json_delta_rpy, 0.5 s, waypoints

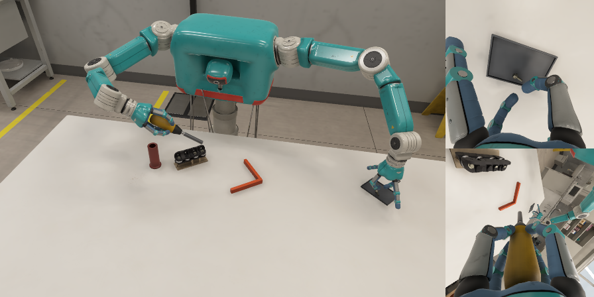R 492 -70 996, -24 82 -51, 14 55 82, 28, tips 0 -19 123, 21 0 122, 0 23 122, -21 0 122. L 370 692 801, 1 -2 -100, -42 91 -2, 13, tips 0 14 111, 96 0 108, 0 -13 111, -96 0 108. Base. Camera 1302 339 1649, -74 -20 -64, -27 96 2

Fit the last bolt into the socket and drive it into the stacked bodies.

{"right": {"position": {"x": -0.1, "y": -0.2, "z": 0.8}, "grip": 0.11, "thumb": {"thumb_x": 1.0, "thumb_y": 26.0, "thumb_z": -16.0}, "index": {"index_x": -35.0, "index_y": -2.0, "index_z": -24.0}, "middle": {"middle_x": 2.0, "middle_y": -35.0, "middle_z": -22.0}, "ring": {"ring_x": 34.0, "ring_y": -2.0, "ring_z": -23.0}}, "left": {"position": {"x": -4.9, "y": 1.9, "z": -35.9}, "rotation": {"roll": 0.2, "pitch": 0.0, "yaw": -0.9}, "thumb": {"thumb_x": 0.0, "thumb_y": 0.0, "thumb_z": 0.6}, "index": {"index_x": 0.1, "index_y": 0.0, "index_z": -0.1}, "middle": {"middle_x": 0.0, "middle_y": -0.2, "middle_z": -0.4}, "ring": {"ring_x": 0.1, "ring_y": 0.0, "ring_z": -0.1}}}
